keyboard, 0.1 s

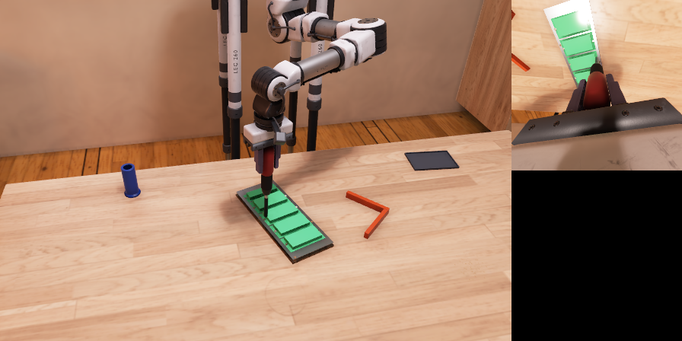R 31 690 964, -1 100 1, -87 0 -49, 35. Base. Camera 894, 0 59 81, 100 0 0

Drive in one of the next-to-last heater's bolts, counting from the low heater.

> d9 r1 s15 x35
